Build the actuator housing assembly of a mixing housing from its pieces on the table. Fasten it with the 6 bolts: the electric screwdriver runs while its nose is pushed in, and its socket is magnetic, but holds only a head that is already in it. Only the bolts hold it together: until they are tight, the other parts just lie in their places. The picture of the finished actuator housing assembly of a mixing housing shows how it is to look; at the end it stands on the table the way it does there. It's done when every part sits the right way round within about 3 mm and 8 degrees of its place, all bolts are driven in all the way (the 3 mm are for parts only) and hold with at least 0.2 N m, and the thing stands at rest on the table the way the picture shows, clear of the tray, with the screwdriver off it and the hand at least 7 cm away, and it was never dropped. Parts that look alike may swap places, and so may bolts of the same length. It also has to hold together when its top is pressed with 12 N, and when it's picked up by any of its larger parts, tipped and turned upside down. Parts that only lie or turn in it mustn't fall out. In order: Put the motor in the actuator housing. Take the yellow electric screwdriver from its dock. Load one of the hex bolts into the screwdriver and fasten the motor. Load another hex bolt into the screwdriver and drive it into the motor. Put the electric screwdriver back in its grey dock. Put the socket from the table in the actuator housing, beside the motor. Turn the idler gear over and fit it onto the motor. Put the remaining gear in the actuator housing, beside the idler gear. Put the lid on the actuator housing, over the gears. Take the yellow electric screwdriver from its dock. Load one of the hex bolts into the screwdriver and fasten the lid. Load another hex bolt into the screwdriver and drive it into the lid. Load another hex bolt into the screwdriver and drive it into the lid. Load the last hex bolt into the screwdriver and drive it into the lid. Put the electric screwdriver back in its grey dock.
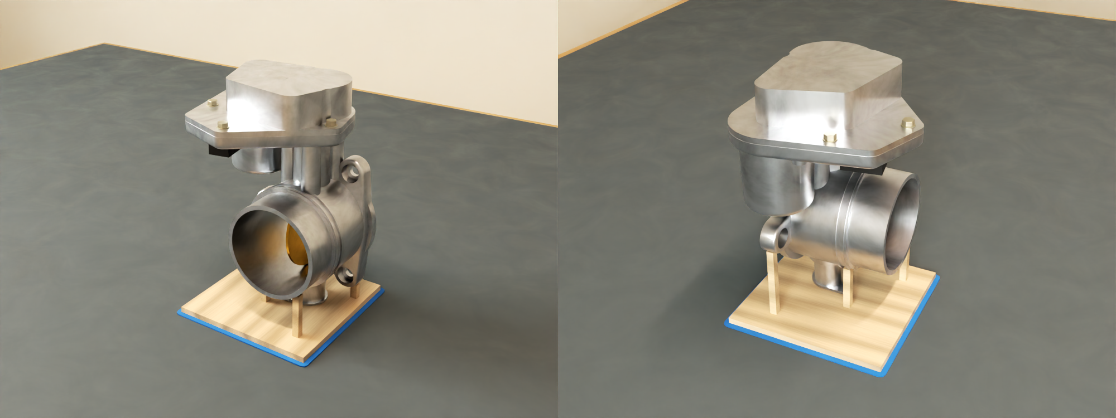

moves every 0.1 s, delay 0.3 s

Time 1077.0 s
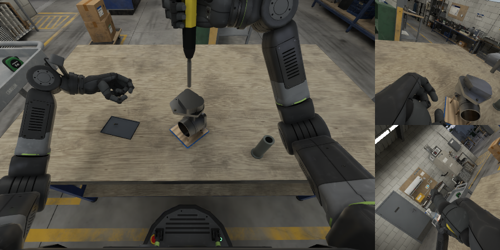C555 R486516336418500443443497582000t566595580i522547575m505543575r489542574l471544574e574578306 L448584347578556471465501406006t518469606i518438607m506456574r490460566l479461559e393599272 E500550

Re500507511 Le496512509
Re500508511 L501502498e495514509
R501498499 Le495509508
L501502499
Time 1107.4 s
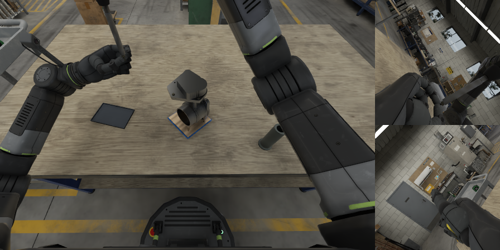C558 R448494325427499432432497573000t564596579i522546574m505543574r489542574l471544574e548552312 L461552334586477454453503412000t519460606i519446607m507455563r490457556l478458551e386592265 E500550

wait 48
L501498499500498500500
L501498499500495500500
L501499499500494500500
hold
L501498499
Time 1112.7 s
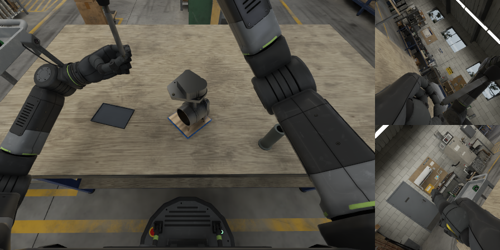C558 R448494325427499432432497573000t564596579i522546574m505543574r489542574l471544574e548552312 L461552335586477455455503411000t519460606i519446607m507455563r490457556l478458551e386592265 E500550

L501497499
L501496499
hold
L501498499
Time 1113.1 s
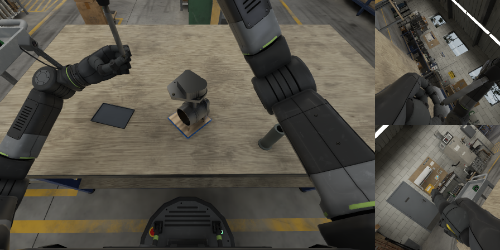C558 R448494325427499432432497573000t564596579i522546574m505543574r489542574l471544574e548552312 L461552335588477459459503409000t519460606i519446607m507455563r490457556l478458551e385592263 E500550

hold
hold
hold
hold
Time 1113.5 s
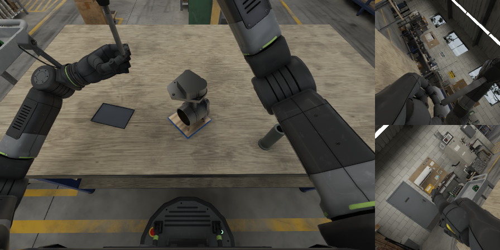C558 R448494325427499432432497573000t564596579i522546574m505543574r489542574l471544574e548552312 L461551335588477459459503409000t519460606i519446607m507455563r490457556l478458551e385592263 E500550

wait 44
Lt500497498i500502499
Lt500499500i500501500
Lt500501500i500499500
Lt500502500i500498500
Lt500503500i500497500
Lt500503500i500496500m500500501
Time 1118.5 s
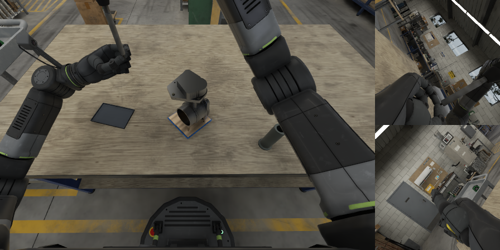C558 R448494325427499432432497573000t564596579i522546574m505543574r489542574l471544574e548552312 L461551335588477459459503409000t519460606i519446607m507455563r490457556l478458551e385592263 E500550

Lt499506501i499493500m500501505r500501502l500501501
Lt499506501m500502507r500502506l501502505
Lt499504500m500501507r500502504l500502504
Lm500500506r500502506l500502505
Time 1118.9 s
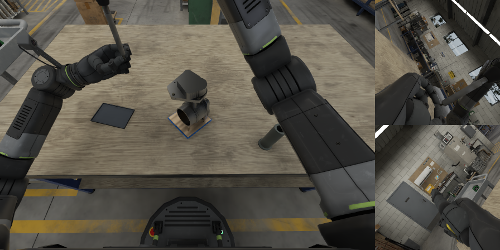C558 R448494325427499432432497573000t564596579i522546574m505543574r489542574l471544574e548552312 L461552335588477459459503409000t519463606i519442607m507455563r490457556l478458551e385592263 E500550

Lr500501505l500501504
Lm500500503l501500504
L498500500r500500502
L491502504r500500501l500500501
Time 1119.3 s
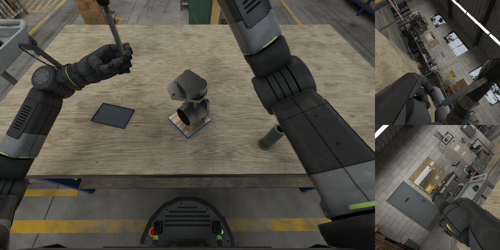C558 R448494325427499432432497573000t564596579i522546574m505543574r489542574l471544574e548552312 L461551335588477459459503409006t518468606i518437607m507457572r490460563l478461556e385592263 E500550

L484506507501500504500
L482510509504499511500
R504500500 L484514507507498519500
R510504502501501499500 L489517505510497526500
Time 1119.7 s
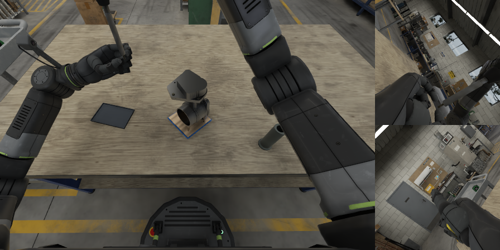C558 R448494325427499432432497573000t564596579i522546574m505543574r489542574l471544574e548552312 L459552336588477459459503409006t518468606i518437607m507457574r490460566l479461559e384592263 E500550

R518509505501503499500 L491518504511497529500e482470502
R526515508501504499500 L494518503511497530500
R533520512501505499500 L494518502511496529500
R537523514501505499500 L495517501510497527500
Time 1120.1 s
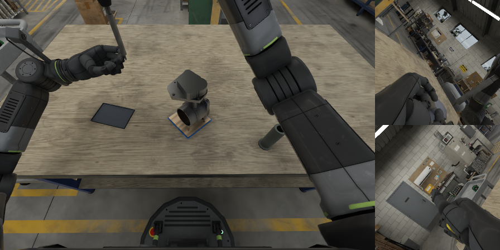C558 R450495326426500432433497574000t564596579i522546574m505543574r489542574l471544574e551554312 L453560339592505461460502408006t518468606i518437607m507457574r490460566l478461559e379583265 E500550

R539523515501506499500 L496514501509497523500
R540524515501506499500e533521491 L497510501507498518500
R536526513501505499500 L498506500505499512500
R525527508501503499500
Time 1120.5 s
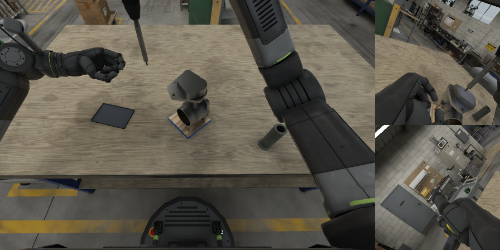C558 R460502331422500437437497578000t564596579i522546574m505543574r489542574l471544574e559560311 L450568341586539467464500407006t518468606i518437607m507457574r490460566l478461559e375576265 E500550

R514526504
R505521500501501500500
R502514499
R501507497
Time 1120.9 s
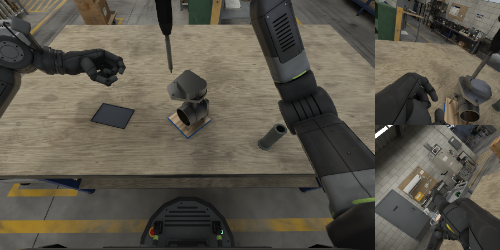C558 R474514336418501443443497582000t564596579i522546574m505543574r489542574l471544574e571571306 L448572341578556471465500406006t518468606i518437607m507457574r490460566l478461559e373572265 E500550

R502501498
hold
hold
hold
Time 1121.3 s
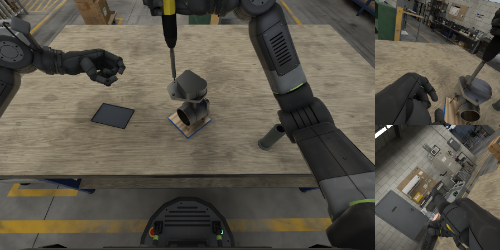C558 R474520337417501444444497582000t564596579i522546574m505543574r489542574l471544574e572574305 L448572341578556471465500406006t518468606i518437607m507457574r490460566l478461559e373572265 E500550

hold
hold
hold
hold
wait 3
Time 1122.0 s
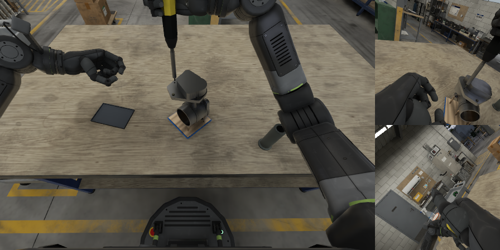C558 R475520337418501443443497582000t564596579i522546574m505543574r489542574l471544574e572574305 L449572341578556471465500406006t518468606i518437607m507457574r490460566l478461559e373573265 E500550

hold
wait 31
R501500499
R500502500
hold
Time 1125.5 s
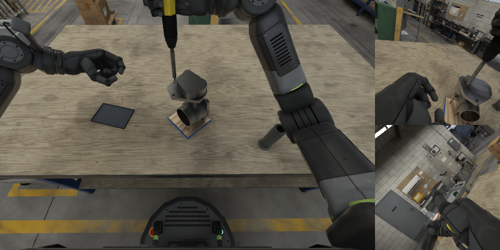C558 R475520337418501443443497582000t564596579i522546574m505543574r489542574l471544574e572574305 L449572341578556471465500406006t518468606i518437607m507457574r490460566l478461559e373573265 E500550

hold
hold
hold
hold
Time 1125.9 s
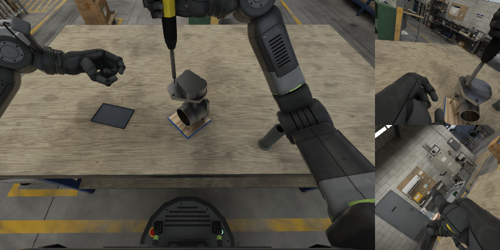C558 R474521337418501443443497582000t564596579i522546574m505543574r489542574l471544574e571575304 L449572341578556471465500406006t518468606i518437607m507457574r490460566l478461559e373573265 E500550

hold
hold
hold
hold
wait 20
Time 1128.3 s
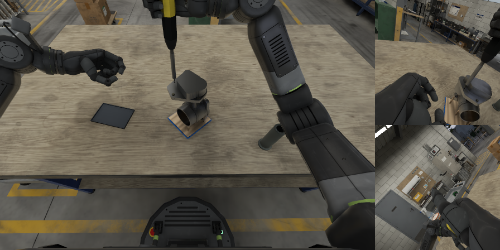C558 R474521337418501443443497582000t564596579i522546574m505543574r489542574l471544574e571575304 L449572341578556471465500406006t518468606i518437607m507457574r490460566l478461559e373573265 E500550

hold
hold
hold
hold
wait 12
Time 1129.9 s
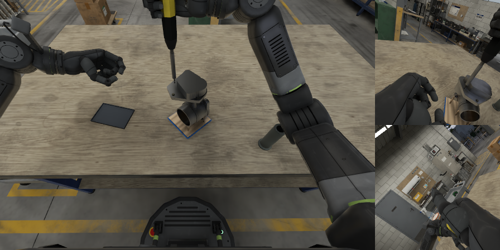C558 R474521337418501443443497582000t564596579i522546574m505543574r489542574l471544574e571575304 L449572341578556471465500406006t518468606i518437607m507457574r490460566l478461559e373573265 E500550

R502499498
R502500498
R502501498
R501501498
R501503498
R501504498
R501505499
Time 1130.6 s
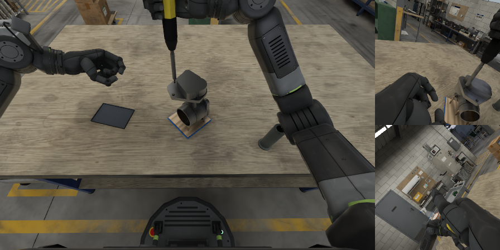C558 R475522337418501443443497582000t564596579i522546574m505543574r489542574l471544574e572576304 L449572341578556471465500406006t518468606i518437607m507457574r490460566l478461559e373573265 E500550

R501504499
R501503499
hold
R501498499
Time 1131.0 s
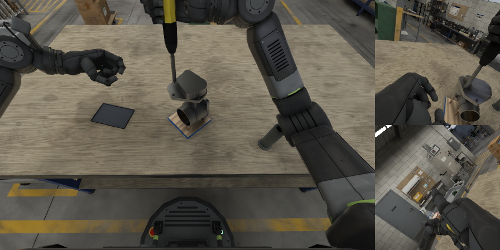C558 R474524337418501443443496582000t564596579i522546574m505543574r489542574l471544574e572577303 L449572341578556471465500406006t518468606i518437607m507457574r490460566l478461559e373573265 E500550

hold
hold
hold
hold
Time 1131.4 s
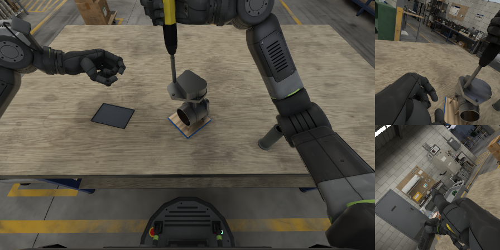C558 R474524337418501443443497582000t564596579i522546574m505543574r489542574l471544574e572577303 L449572341578556471465500406006t518468606i518437607m507457574r490460566l478461559e374573265 E500550

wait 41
R501500498
R501503498
R501506499
R501508500
R501507500
hold
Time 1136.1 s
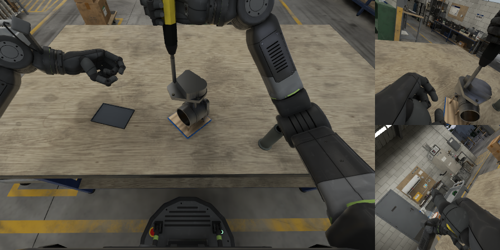C558 R474524337418501443443496582000t564595579i522546574m505543574r489542574l471544574e572578303 L449572341578556471465500406006t518468606i518437607m507457574r490460566l478461559e373573265 E500550

R501506500r499500496
hold
hold
R502506501m500501495r500500496
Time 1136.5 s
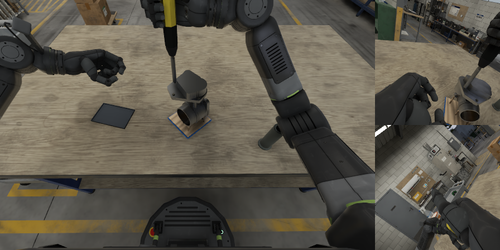C558 R474525337418502443443496582000t564595579i522546574m505543574r489542574l472544574e572578303 L449572342578556471465500406006t518468606i518437607m507457574r490460566l478461559e374573265 E500550

R502505501
hold
R502506501i500500496
hold
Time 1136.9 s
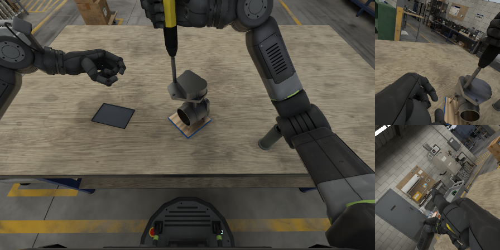C558 R475526337418502443443496582000t564595579i522545573m505542573r488541573l472544574e572578303 L449572342578556471465500406006t518468606i518437607m507457574r490460566l478461559e374573266 E500550

hold
hold
R502506501
hold
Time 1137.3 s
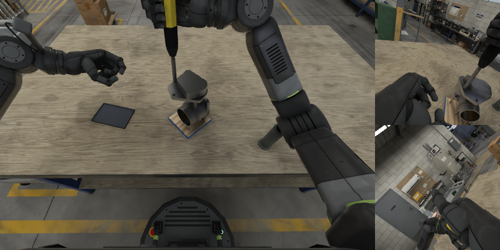C558 R475526337418502443443496582000t564596579i522545573m505542573r489541573l472544574e573578303 L449572342578556471465501406006t518468606i518437607m507457574r490460566l478461559e374573266 E500550

R502507501
R502507502
hold
R503499501500500500500m500501495 L502500501
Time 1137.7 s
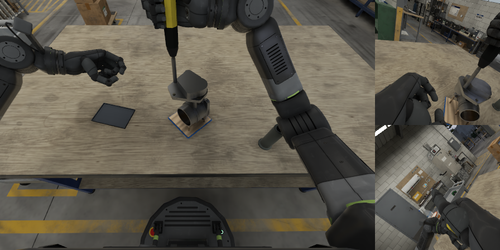C558 R475526337418502443443495582000t564596579i522545573m505542573r489541573l471544574e573579304 L449572342578556471465501406006t518468606i518437607m507457574r490460566l478461559e374573266 E500550

hold
hold
hold
hold
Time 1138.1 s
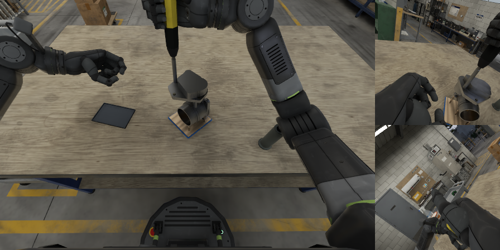C558 R475525337418502443443495582000t564596579i522545573m505542573r489541573l471544574e573578304 L449572342578556471465500406006t518468606i518437607m507457574r490460566l478461559e374573266 E500550

hold
R501501501
hold
R501503501
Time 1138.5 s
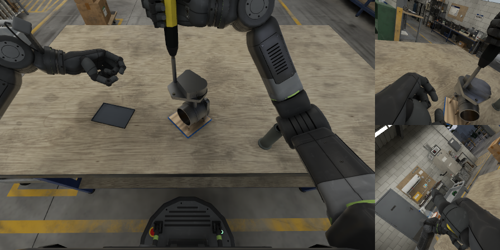C558 R475525337418502443443495582000t564596579i522545573m505542573r488541573l471544574e573578304 L449572342578556471465501406006t518468606i518437607m507457574r490460566l478461559e374573266 E500550

R501505501
R501508501
R502510501
R502499501500500500500
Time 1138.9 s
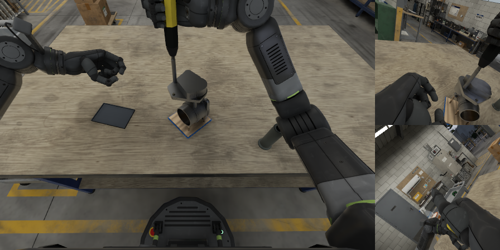C558 R475525337417502444444495582000t564596579i522545573m505542573r488541573l471544574e572579304 L449572342578556471465501406006t518468606i518437607m507457574r490460566l478461559e374573266 E500550

hold
hold
hold
hold
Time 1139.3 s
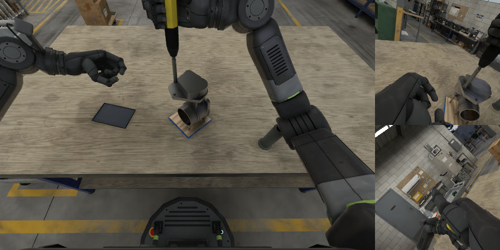C558 R475525337417502444444495583000t564596579i522545573m505542573r488541573l471544574e573579304 L449572342578556471465500406006t518468606i518437607m507457574r490460566l478461559e374573266 E500550

R502499501
hold
R502500501501500499500
hold
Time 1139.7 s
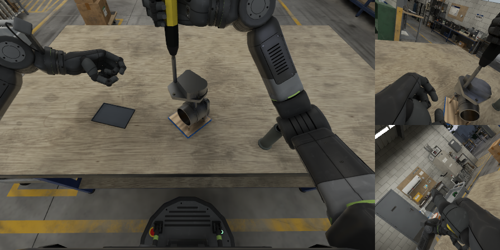C558 R475525337417502444444494583000t564596579i522545573m505542573r488541573l471544574e573579304 L449572342578556471465501406006t518468606i518437607m507457574r490460566l478461559e374573266 E500550

hold
hold
R501501501
R501503501
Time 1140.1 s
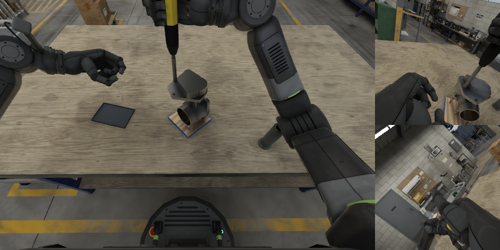C558 R475524336417502444444494582000t564596579i522545573m505542573r488541573l471544574e573578304 L449571342578556471465501406006t518468606i518437607m507457574r490460566l478461559e374573266 E500550

R501504501
R502506502
R502507502 L502501501
R502509502
R502499501501500499500 L502499501
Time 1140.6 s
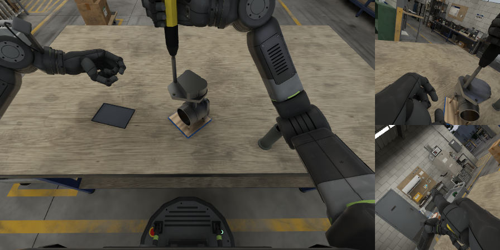C558 R475525336417503444444493582000t564596579i522545573m505542573r488541573l471544574e573579304 L449572342578556471465501406006t518468606i518437607m507457574r490460566l478461559e374573266 E500550

R502500501
hold
hold
hold
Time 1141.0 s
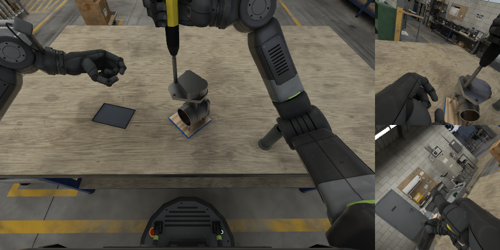C558 R476525336417502444444493582000t564596579i522545573m505542573r488541573l471544574e573579303 L449572342578556471465501406006t518468606i518437607m507457574r490460566l478461559e375573266 E500550

hold
hold
hold
hold
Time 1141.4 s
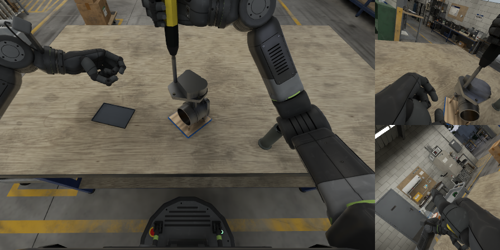C558 R475525336417503444444493582000t564596579i522545573m505542573r488541573l471544574e573579304 L449571342578556471465501406006t518468606i518437607m507457574r490460566l478461559e374573266 E500550

hold
hold
hold
hold
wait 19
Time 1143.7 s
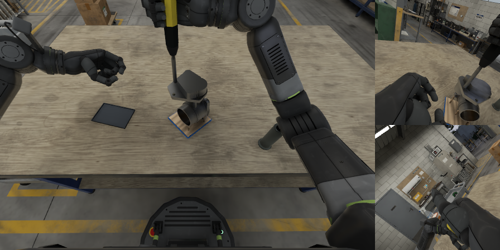C558 R475525336417503444444493582000t564596579i522545573m505542573r488541573l471544574e573579304 L449572342578556471465501406006t518468606i518437607m507457574r490460566l478461559e374573266 E500550

hold
hold
hold
hold
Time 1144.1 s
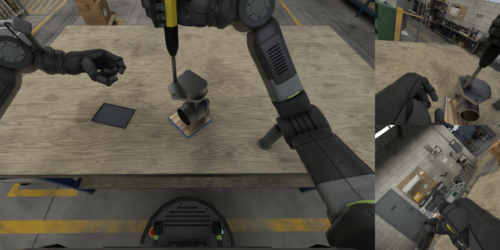C558 R475525336417503444444493582000t564596579i522545573m505542573r488541573l471544574e573579304 L449572342578556471465501406006t518468606i518437607m507457574r490460566l478461559e374573266 E500550

hold
hold
hold
hold
